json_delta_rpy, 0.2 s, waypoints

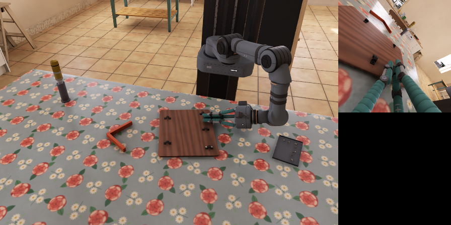R 469 27 36, 0 -97 -24, 1 -24 97, 10. Base. Camera 1396 161 766, -76 -25 -60, -31 95 -1

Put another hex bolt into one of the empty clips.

{"arm": {"position": {"x": 0.0, "y": 0.0, "z": -6.0}, "grip": 0.06}, "base": {"forward": 0.0, "left": 0.1, "turn_left": 0.0}}
